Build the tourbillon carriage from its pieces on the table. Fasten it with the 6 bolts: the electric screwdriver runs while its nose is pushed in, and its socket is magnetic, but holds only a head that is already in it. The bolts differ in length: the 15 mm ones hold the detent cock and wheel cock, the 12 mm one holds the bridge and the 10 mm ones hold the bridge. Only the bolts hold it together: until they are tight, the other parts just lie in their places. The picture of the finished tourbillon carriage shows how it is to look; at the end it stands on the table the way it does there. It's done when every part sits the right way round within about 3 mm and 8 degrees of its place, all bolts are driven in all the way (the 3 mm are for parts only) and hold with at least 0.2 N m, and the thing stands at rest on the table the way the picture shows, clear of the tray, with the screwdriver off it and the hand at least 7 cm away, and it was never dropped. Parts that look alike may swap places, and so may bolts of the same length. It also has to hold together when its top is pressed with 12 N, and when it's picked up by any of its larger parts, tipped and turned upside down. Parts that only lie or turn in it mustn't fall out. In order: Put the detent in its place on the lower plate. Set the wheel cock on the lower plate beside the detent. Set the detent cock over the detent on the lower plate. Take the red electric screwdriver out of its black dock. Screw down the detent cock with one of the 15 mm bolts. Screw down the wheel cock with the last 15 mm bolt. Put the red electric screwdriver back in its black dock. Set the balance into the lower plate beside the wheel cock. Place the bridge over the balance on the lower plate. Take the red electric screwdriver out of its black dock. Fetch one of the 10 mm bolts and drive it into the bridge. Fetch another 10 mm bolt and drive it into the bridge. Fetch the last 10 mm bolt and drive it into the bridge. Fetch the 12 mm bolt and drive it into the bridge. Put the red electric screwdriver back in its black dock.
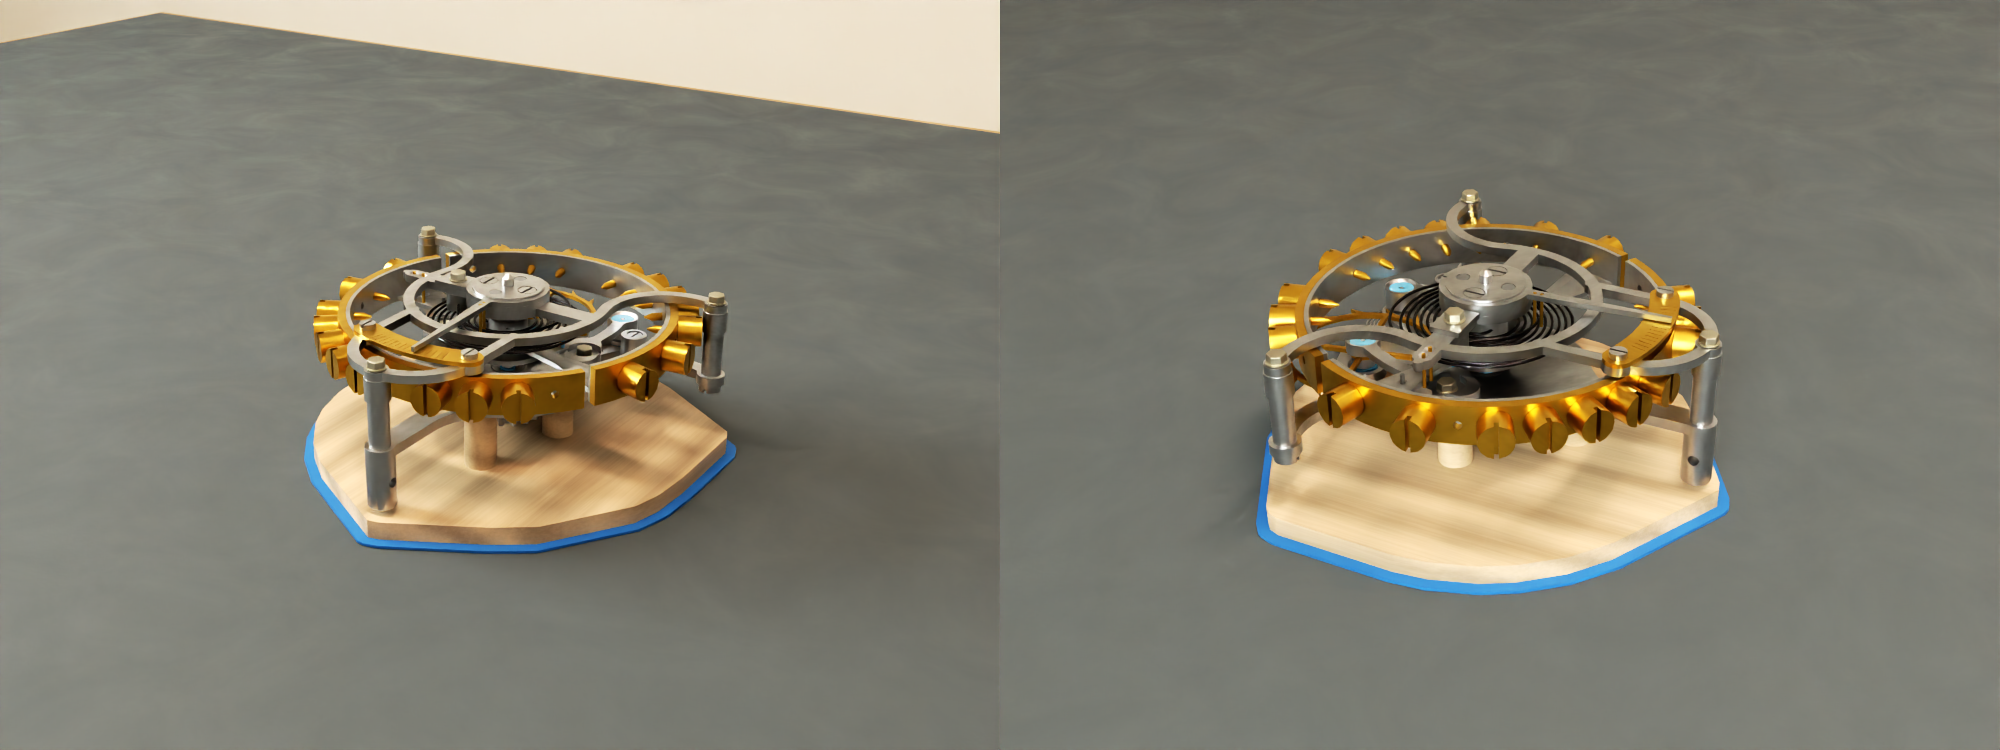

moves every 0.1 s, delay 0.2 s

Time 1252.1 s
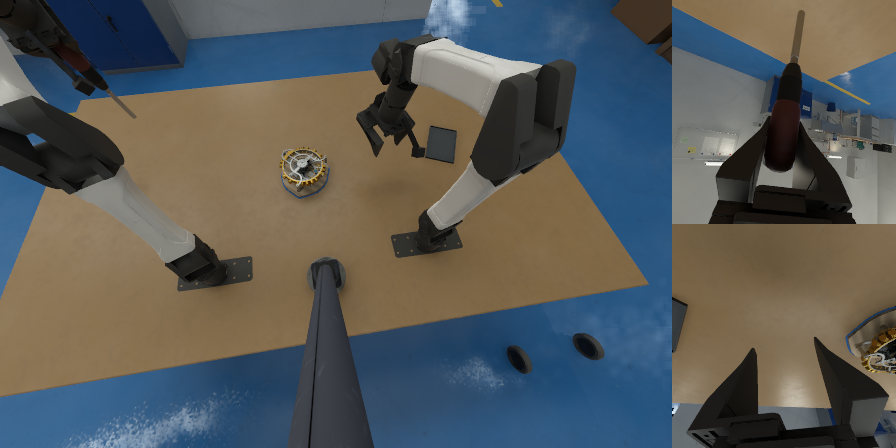C567 R538631363492599511416499446075 L350581382464569563414501449034

L443479461506485506500
L446480463506486506500
L451490467505487505500
L460504474503490503500
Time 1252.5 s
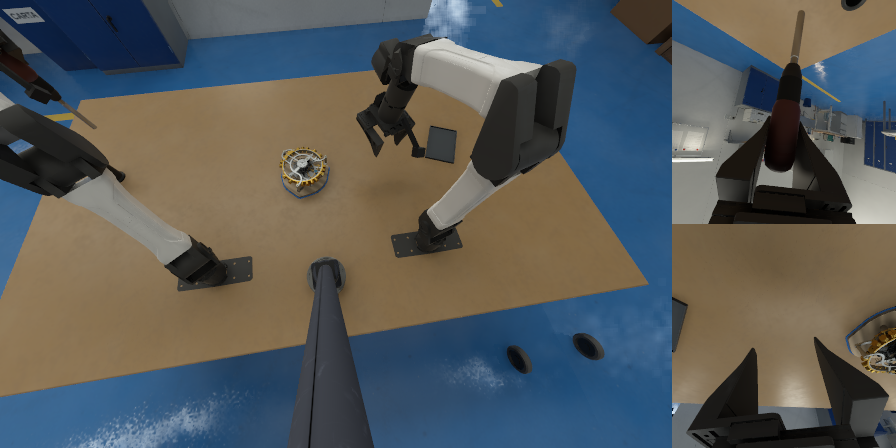C567 R538631363492599511416499446075 L332578368451567556425501434034

L469511483503493504500
L480515491504496505500
L488516498
L493515502
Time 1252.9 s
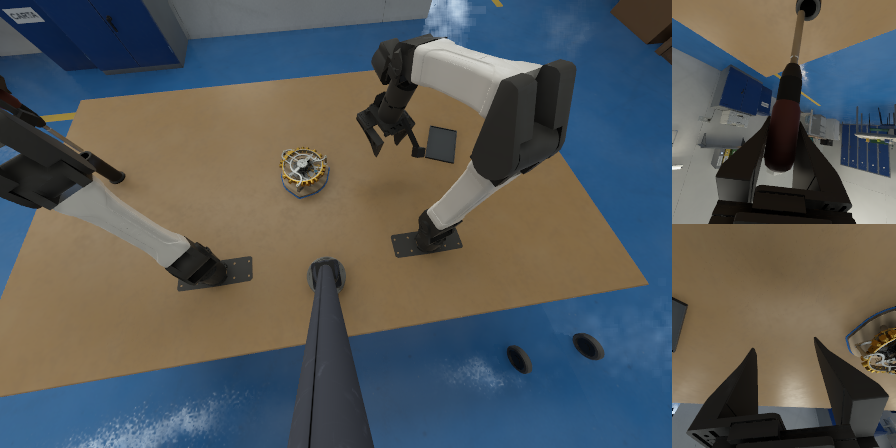C567 R538631363492599511416499446075 L321587360447569549433501426034

L494515503505500506500
L495514503
L496514503
L497511503
